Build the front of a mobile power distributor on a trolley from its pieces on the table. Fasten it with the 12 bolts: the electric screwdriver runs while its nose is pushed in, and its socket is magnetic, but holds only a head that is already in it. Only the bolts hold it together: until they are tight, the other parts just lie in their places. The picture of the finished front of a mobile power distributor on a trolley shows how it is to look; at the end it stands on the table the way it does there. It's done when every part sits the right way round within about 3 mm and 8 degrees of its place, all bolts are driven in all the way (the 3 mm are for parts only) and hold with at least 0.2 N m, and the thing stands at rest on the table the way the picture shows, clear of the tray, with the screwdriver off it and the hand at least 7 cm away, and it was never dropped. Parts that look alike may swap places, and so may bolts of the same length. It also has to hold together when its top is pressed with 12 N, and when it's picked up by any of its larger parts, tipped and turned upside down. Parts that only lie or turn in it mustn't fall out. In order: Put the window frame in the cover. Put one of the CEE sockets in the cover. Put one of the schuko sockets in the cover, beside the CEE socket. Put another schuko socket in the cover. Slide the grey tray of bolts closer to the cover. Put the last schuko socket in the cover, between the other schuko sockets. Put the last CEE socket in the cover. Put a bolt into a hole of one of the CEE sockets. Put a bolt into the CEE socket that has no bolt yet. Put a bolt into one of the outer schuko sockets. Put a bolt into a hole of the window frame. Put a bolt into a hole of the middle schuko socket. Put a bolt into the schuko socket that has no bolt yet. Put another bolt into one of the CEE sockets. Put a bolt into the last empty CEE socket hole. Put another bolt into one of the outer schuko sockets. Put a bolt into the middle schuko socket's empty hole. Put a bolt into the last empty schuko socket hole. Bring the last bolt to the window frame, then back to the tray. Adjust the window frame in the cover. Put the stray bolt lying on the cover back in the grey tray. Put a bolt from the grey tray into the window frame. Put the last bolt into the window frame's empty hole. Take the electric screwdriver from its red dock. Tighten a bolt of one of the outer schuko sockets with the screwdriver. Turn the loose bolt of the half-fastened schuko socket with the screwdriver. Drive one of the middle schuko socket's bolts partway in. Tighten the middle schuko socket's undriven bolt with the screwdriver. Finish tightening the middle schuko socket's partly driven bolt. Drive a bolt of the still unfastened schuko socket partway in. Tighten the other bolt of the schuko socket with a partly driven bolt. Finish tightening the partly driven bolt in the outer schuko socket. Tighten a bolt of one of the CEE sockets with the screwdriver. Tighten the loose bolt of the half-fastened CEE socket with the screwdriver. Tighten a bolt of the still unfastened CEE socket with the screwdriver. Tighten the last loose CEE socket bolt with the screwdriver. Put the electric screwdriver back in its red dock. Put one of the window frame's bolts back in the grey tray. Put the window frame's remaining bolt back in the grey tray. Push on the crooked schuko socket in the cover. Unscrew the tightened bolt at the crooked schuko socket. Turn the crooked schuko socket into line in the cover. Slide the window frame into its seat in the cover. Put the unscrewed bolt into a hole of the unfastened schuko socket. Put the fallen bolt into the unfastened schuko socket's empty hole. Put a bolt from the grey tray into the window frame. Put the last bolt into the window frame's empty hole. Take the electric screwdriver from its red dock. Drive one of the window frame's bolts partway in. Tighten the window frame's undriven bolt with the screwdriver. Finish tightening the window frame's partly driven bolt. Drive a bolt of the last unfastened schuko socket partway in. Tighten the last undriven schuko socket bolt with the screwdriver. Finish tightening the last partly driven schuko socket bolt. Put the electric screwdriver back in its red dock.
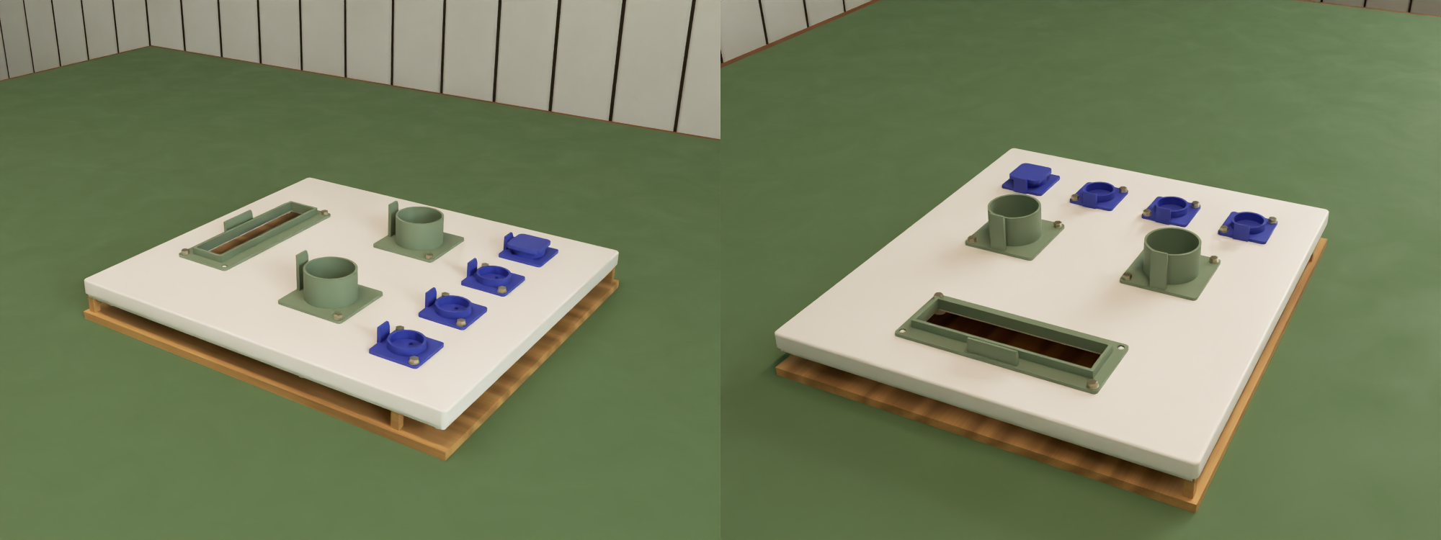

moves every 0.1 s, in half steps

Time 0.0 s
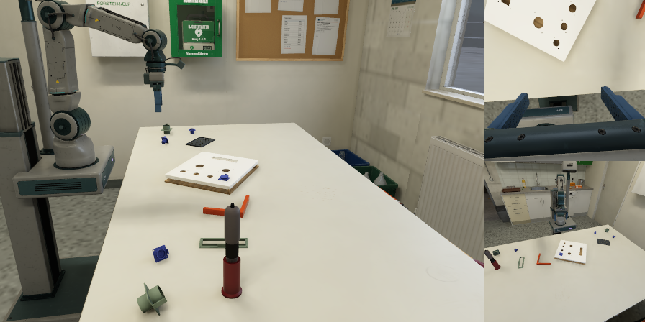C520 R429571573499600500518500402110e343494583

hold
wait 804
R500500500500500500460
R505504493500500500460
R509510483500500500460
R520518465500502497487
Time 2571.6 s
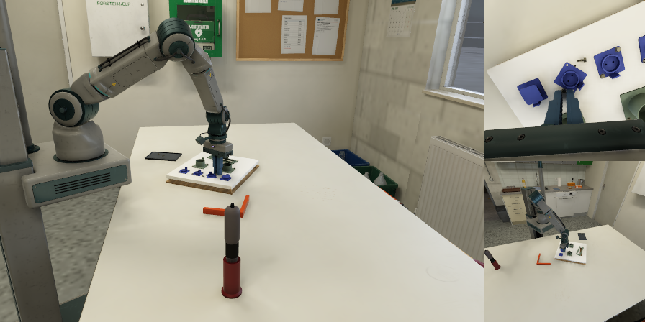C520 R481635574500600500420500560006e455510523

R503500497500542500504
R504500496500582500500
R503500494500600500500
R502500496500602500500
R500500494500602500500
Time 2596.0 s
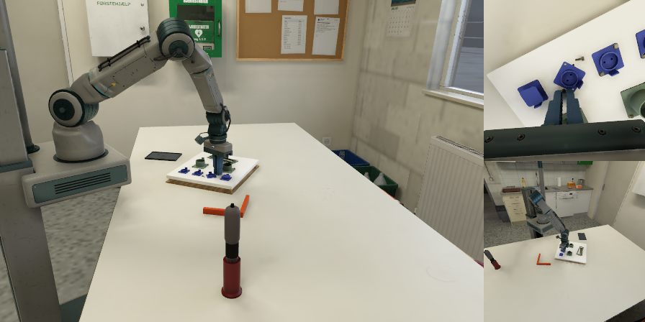C520 R481635574500600501421500561006e455510523

R500500500500488500514e505508487
R503500497500542500504
R502500496500582500500
R502500496500600500500
R503500494500602500500
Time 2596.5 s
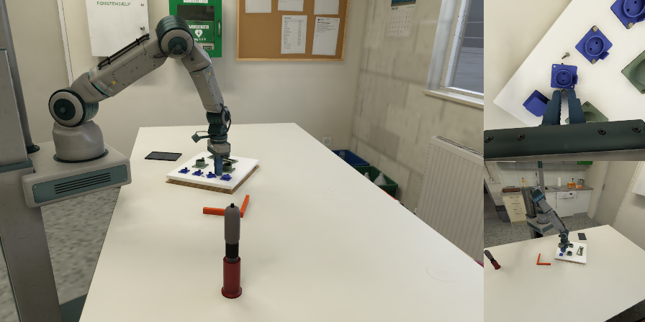C520 R481635573501600501464500593010e454508525

R502500493500602500500
R500498494500592500500
R499498496500556500500
R500500497500512500496
R500500503500458500500
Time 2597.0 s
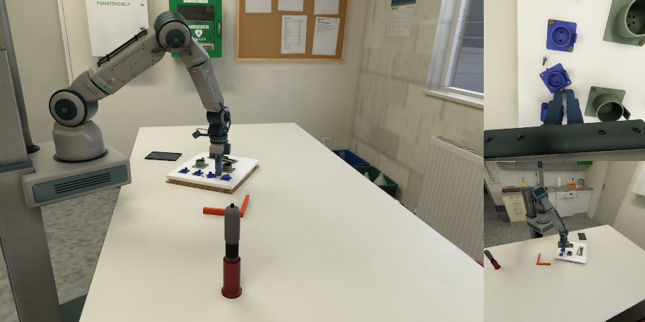C520 R482635572501600500511499599006e452505530

R500500506500418500500
R498500507500400500500
R497502506500398500497
R496502504500398500500
R496502504500408500505
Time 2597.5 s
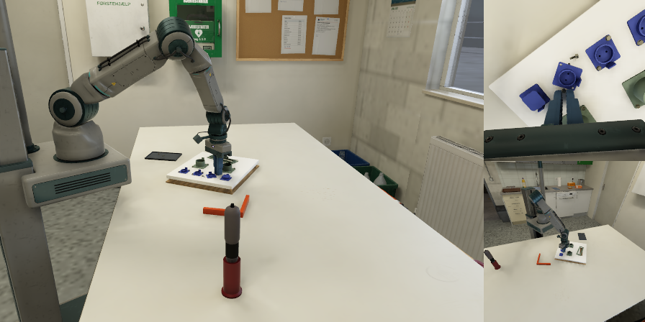C520 R481635573501600501430500571006e455510523

R497502503500444500500
R500502500501488501514
R500502497501542501504
R502500496500582500500
R503498494499598499500
